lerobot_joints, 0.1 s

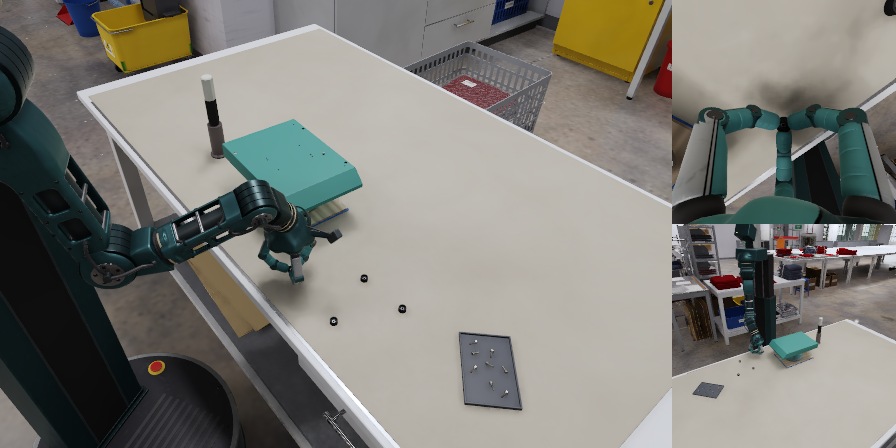R joints -36 5 108 23 -80 147, 359 253 22, 0 0 -100, -32 -95 0, 11, tips 0 -14 135, 12 7 135, -11 7 135. Torso joints 646. Base. Camera 717 -390 813, -28 69 -67, 93 38 1
{"j1.pos": -35.8, "j2.pos": 4.7, "j3.pos": 108.3, "j4.pos": 22.6, "j5.pos": -79.6, "j6.pos": 147.0, "grip.pos": 7, "thumb_x.pos": 0.0, "thumb_y.pos": -14.4, "thumb_z.pos": 135.3, "index_x.pos": 11.8, "index_y.pos": 6.8, "index_z.pos": 135.2, "middle_x.pos": -11.5, "middle_y.pos": 6.6, "middle_z.pos": 135.3, "t1.pos": 645.5, "forward.pos": 0.0, "left.pos": 0.0, "turn_left.pos": 0.0}

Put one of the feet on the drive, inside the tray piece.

{"j1.pos": -37.4, "j2.pos": 9.9, "j3.pos": 106.4, "j4.pos": 22.6, "j5.pos": -83.0, "j6.pos": 148.3, "grip.pos": 0, "thumb_x.pos": 0.0, "thumb_y.pos": -9.9, "thumb_z.pos": 132.5, "index_x.pos": 5.3, "index_y.pos": 1.8, "index_z.pos": 130.2, "middle_x.pos": -4.5, "middle_y.pos": 1.6, "middle_z.pos": 130.3, "t1.pos": 645.5, "forward.pos": 0.0, "left.pos": 0.0, "turn_left.pos": 0.0}
